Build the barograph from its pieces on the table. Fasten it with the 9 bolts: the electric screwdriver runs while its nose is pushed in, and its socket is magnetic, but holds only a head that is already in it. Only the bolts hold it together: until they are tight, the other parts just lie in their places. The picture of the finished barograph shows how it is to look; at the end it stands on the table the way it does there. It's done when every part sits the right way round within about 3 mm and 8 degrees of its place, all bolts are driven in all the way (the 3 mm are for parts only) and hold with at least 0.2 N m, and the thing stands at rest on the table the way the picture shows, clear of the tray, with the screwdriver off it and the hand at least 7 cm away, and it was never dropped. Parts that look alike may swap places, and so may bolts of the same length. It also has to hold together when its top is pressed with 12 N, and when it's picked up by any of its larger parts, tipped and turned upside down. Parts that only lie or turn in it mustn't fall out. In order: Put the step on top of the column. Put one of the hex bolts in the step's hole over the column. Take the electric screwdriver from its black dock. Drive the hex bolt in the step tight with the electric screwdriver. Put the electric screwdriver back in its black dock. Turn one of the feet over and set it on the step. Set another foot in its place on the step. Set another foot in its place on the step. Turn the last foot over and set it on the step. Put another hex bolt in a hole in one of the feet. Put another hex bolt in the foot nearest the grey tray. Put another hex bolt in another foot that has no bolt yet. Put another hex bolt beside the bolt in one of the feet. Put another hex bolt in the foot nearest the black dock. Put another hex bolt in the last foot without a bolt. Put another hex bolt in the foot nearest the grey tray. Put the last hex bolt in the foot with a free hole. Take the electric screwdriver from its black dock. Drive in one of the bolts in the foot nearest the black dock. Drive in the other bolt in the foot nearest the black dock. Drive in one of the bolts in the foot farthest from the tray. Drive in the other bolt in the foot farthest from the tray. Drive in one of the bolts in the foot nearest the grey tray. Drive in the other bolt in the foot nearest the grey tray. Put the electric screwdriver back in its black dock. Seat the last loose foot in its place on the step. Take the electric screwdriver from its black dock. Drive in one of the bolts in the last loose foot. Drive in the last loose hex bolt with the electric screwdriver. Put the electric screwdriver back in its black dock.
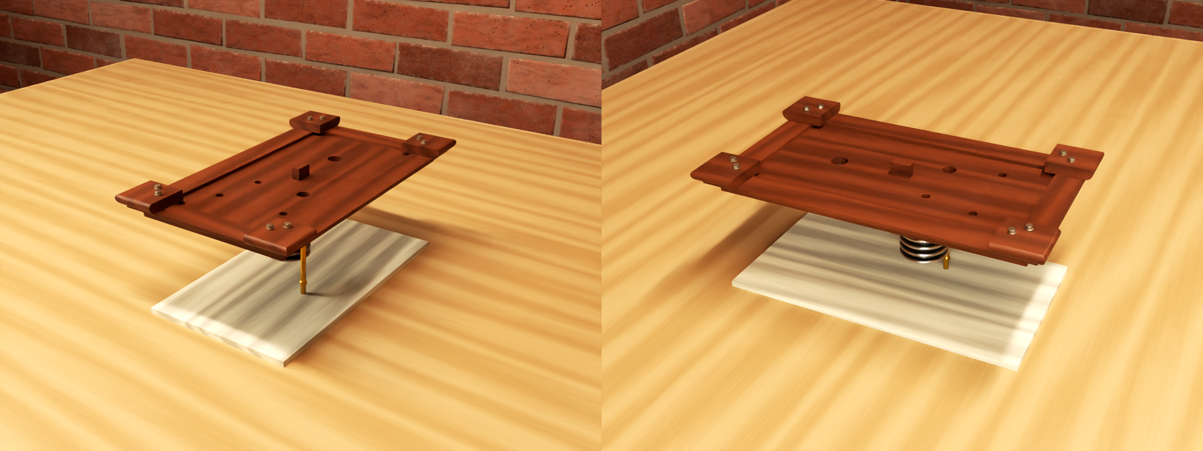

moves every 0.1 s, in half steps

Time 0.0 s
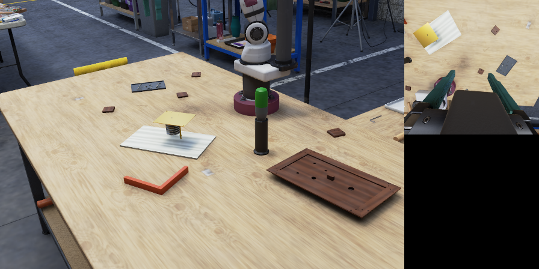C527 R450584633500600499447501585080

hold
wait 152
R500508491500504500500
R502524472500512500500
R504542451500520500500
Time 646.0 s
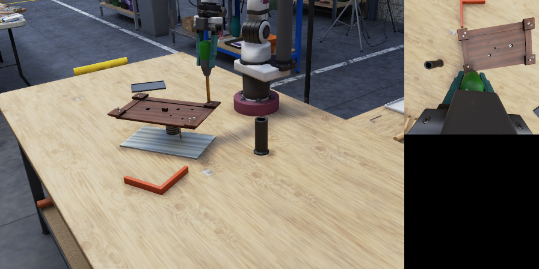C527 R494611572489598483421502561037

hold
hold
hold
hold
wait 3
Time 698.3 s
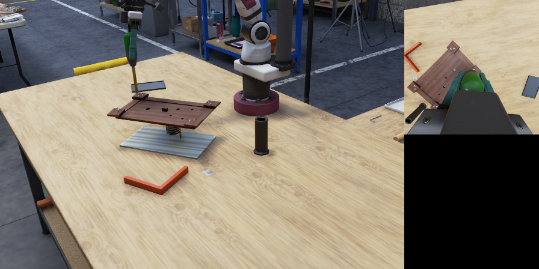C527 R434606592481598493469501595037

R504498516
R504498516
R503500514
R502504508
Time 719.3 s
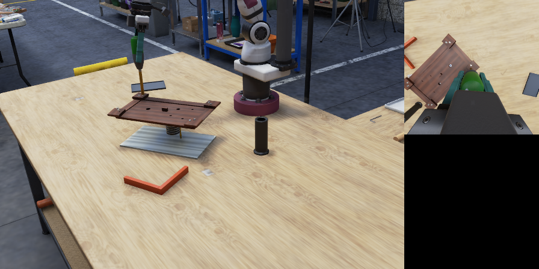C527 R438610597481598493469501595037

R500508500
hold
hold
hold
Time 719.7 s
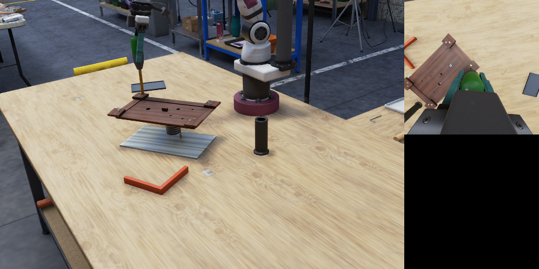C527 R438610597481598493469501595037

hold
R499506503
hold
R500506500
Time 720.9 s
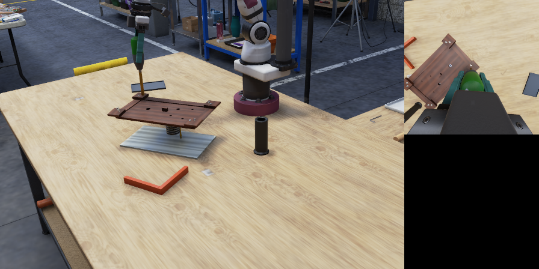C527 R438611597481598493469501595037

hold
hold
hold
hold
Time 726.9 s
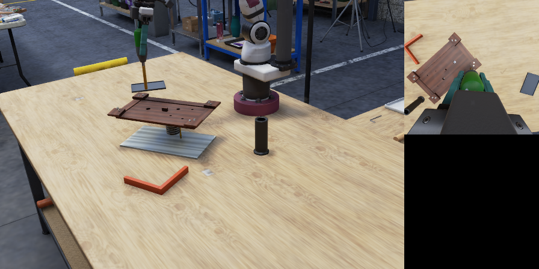C527 R443604594481598492463501593037

R582502445499468498500
R590506434499466498500
R590506425499468498500
R585502423499468498500
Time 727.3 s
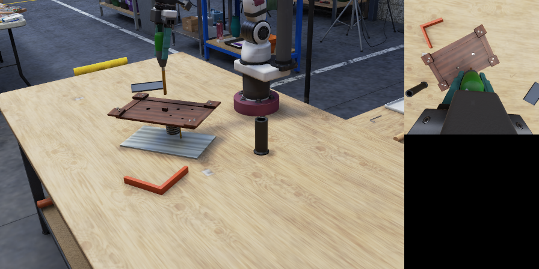C527 R461605580483598488442500581037

R577502423498468496500
R574504420498470496500
R576506419499468498500
R581502425499468498500
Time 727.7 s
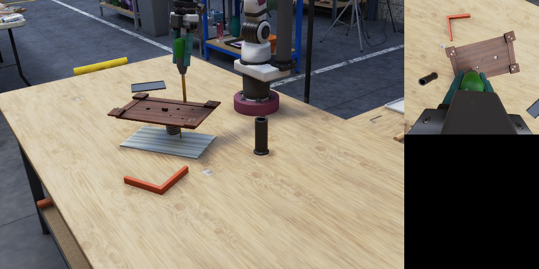C527 R476606565486598486427500568037

R586502436496468497500
R592504447496466497500
R597504457499466498500
R602502462499466498500
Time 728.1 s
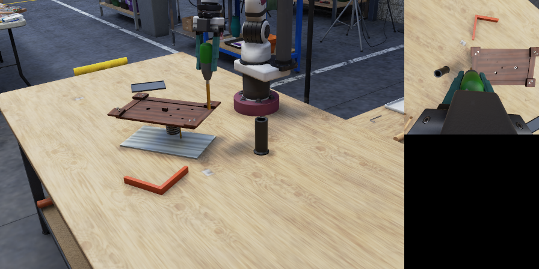C527 R497607551490598482411499546037

R605502465498464496500
R608504470498464496500
R607506477499466498500
R598506482501468497500
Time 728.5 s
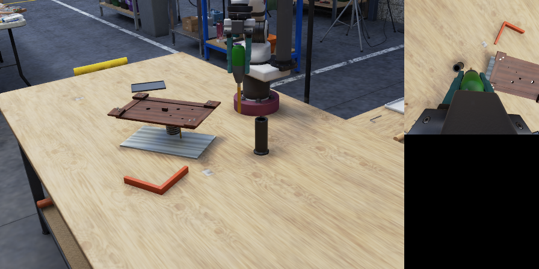C527 R520608544495598480402499521037

R579508487500474496500
R555512493498482496500
R532510497
hold
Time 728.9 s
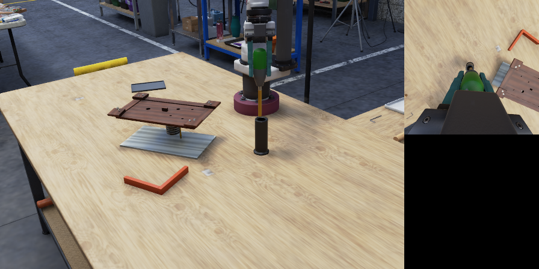C527 R532611542499598479400500508037

R504498500502498499500
R500498500
R500498500500500500500
hold
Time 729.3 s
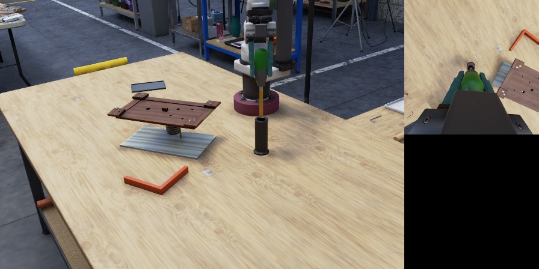C527 R533611542499598480400501507037

hold
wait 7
R500500500
R500510500
R500526500
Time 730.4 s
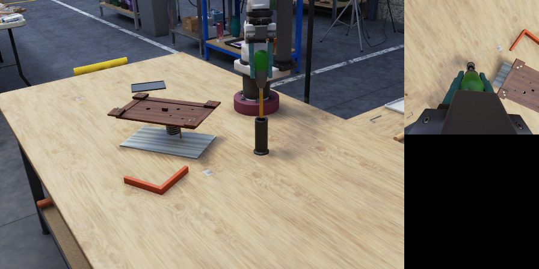C527 R533613542499598480400501507037

R501544502
R500560504
R499566503
R497566504
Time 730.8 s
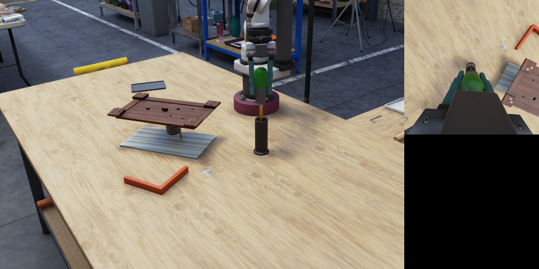C527 R533626543499598480400501507037

R500554504
R502538504
R504524503
R503516501
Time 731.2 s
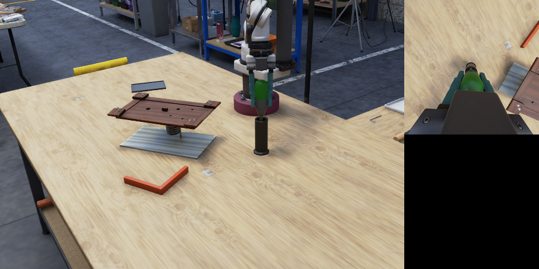C527 R533634543499598480400501507037

R500512500
R500512500
R500512500
R500512500
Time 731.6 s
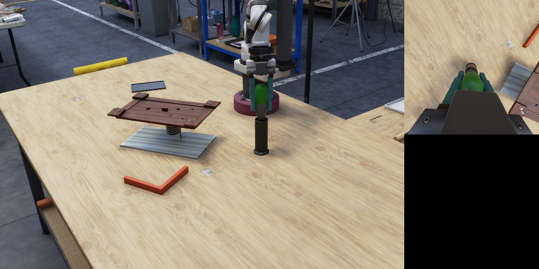C527 R533638543499598480400501507037

R500510500
R500510500
R500506500
hold
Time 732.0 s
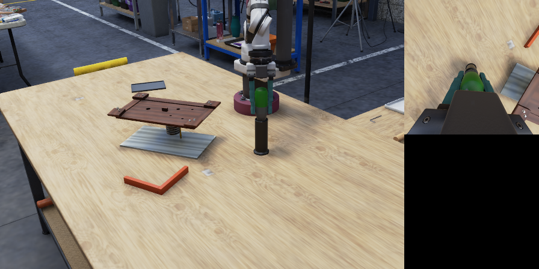C527 R533640543499598479400501507037

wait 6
R499500503500500500523
hold
hold
hold
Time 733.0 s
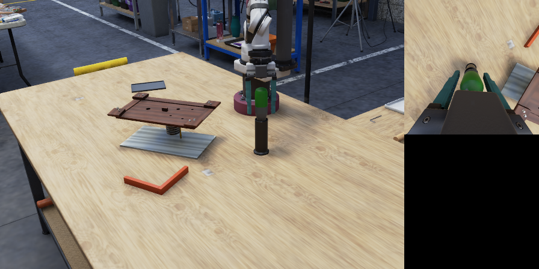C527 R533640543499598479400501507060

hold
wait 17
R500498500
R500480504
R498458510
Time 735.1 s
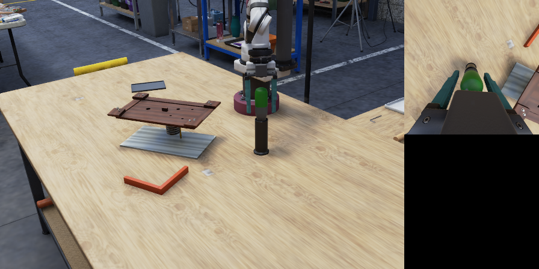C527 R533638544499598479400501507060

R499446512
R502444513
R501444511
R496446511
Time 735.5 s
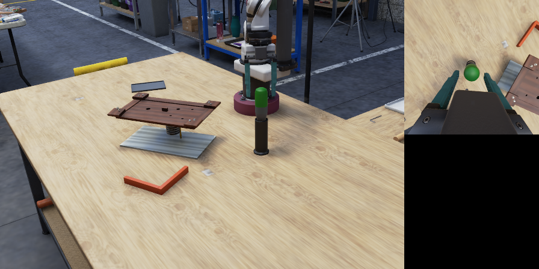C527 R533626546499598479400501507060

R484454508502508499500
R467464506504516498503
R437470500505530497500
R411474496505542497500
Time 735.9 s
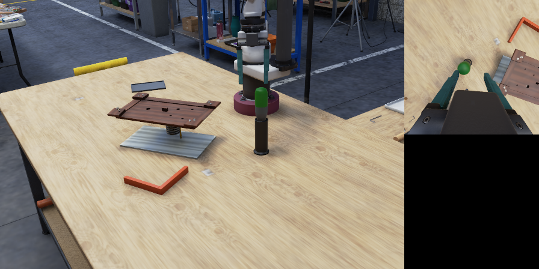C527 R526617547499598481402502519063

R397478501505548497496
R393482505505548497495
R392488512505548497500
R394496520505548497500
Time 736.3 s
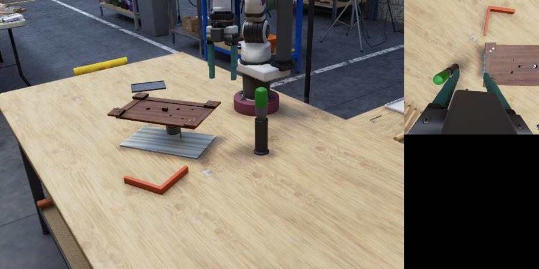C527 R503613549497599486415505552058

R396500526504548498500
R396504530504548498500
R396508530505546497500
R399512527506546499500
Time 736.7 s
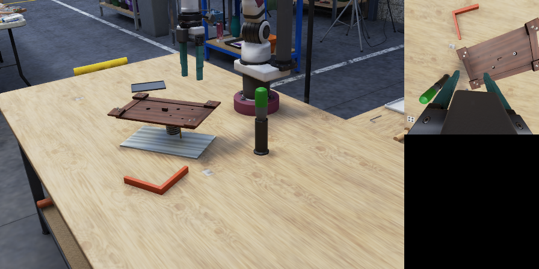C527 R484613554497599489435506576058

R401518521504548500500
R402526518504548498500
R403530516504546498500
R400532515504546498500
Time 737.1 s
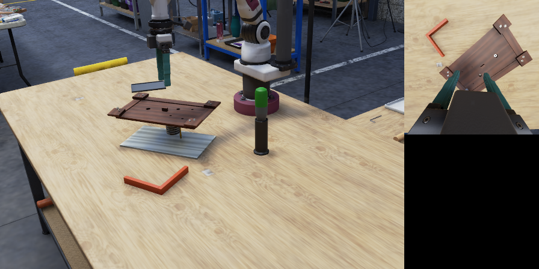C527 R460618559497600494469505595058

R397534514504548498500
R398538516504546498500
R398540516504546498500
R401542517502544499500
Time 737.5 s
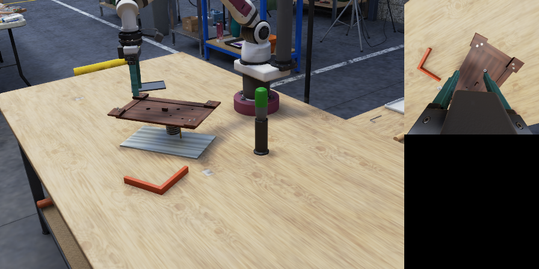C527 R438626562500600498504502600058

R412544516503540501500
R421546513503536501500
R445544507501524502500
R473538505499512503500
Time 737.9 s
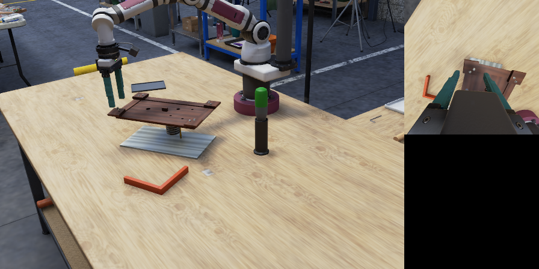C527 R423635565501600500528500596058

R489524501
hold
hold
hold
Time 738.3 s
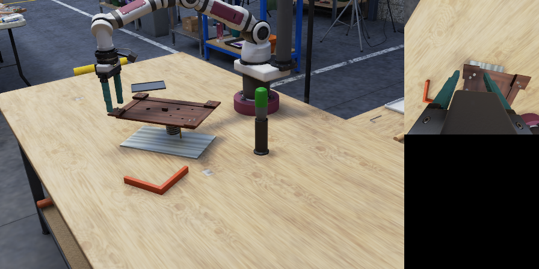C527 R422638565500600499530501595058

hold
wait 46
R502502499
R502510499500504500500
R501514497500508500500
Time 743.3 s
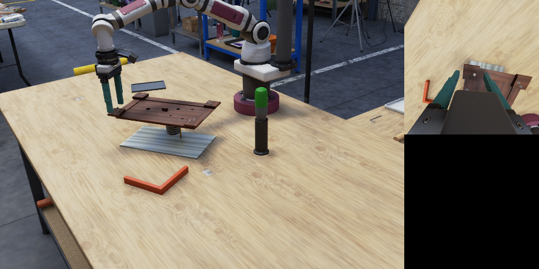C527 R422639565500600499531501595058

R501514497
R502514499500502500500
R501514502
R501512502
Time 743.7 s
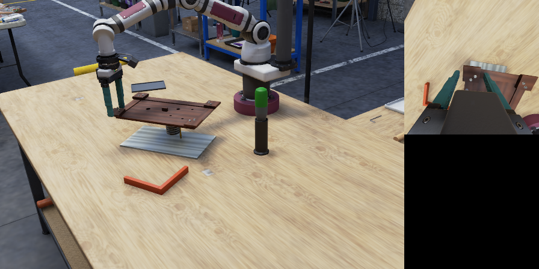C527 R422642565500600499534501594058

R500506500
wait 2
R500500500500500500460
R500500500500500500460
R500500500500500500460
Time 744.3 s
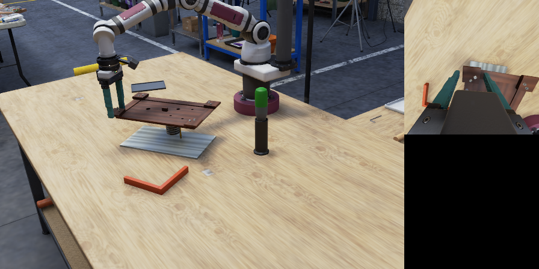C527 R422643565500600499534500594058

hold
R498500501500500500460
R498500501500500500490
R500500500500500500490
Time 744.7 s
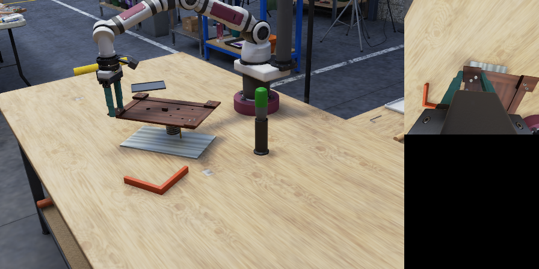C527 R422643565500600499534501594041

R500500500500500500490
hold
hold
hold
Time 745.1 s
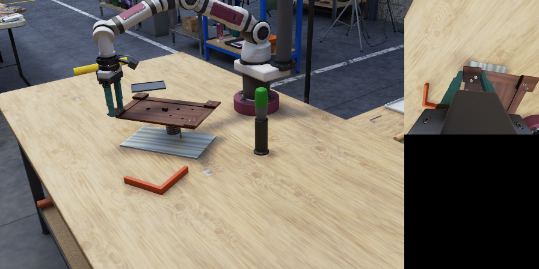C527 R422643565500600499534501594041

hold
hold
hold
hold
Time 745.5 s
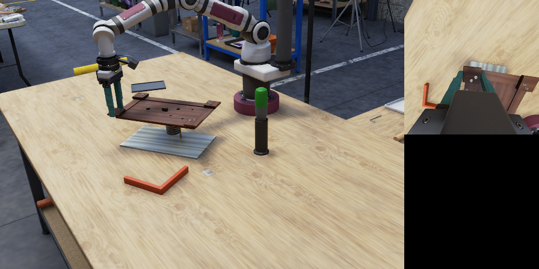C527 R422643565500600499534501594041

hold
hold
hold
hold
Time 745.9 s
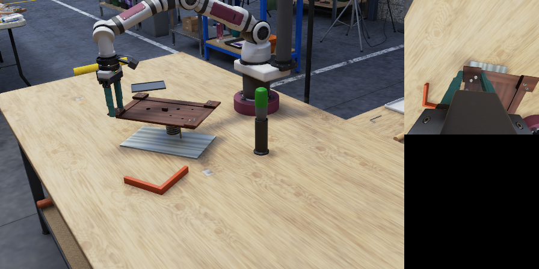C527 R422643565500600499534501594041

hold
hold
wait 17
R500498500
R498496501
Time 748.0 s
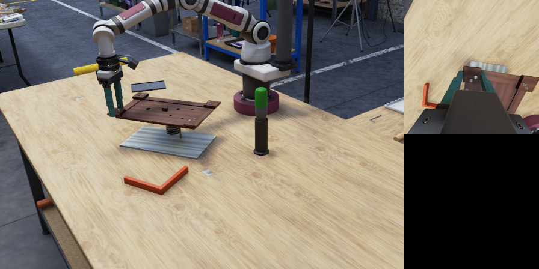C527 R422643565500600499534501594041

R498496501
R501498502
R503498501500502500500
R500500500500504500500
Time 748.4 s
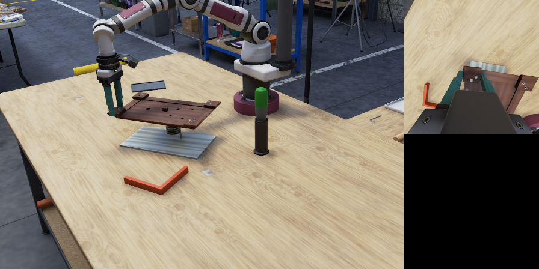C527 R422642565500600499534501594041

R499500498500504500500
R500500500500504500500
R501500502500504500500
R501500502500504500500
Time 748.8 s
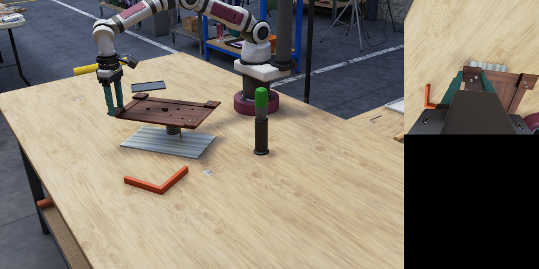C527 R422642565500600499537501593041

R502498499500504500500
R502498499500504500500
R501500502500504500500
R501500502500504500500
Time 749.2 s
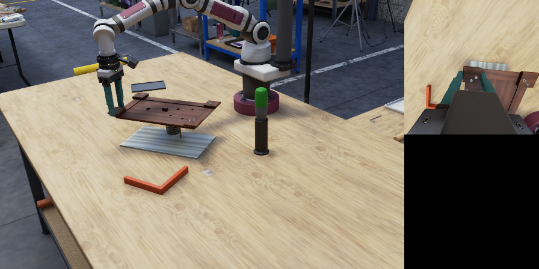C527 R422642565500600499540501592041

hold
hold
hold
hold
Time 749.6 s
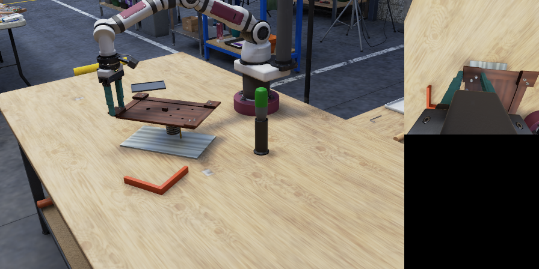C527 R422642565500600499541501591041

hold
hold
hold
hold
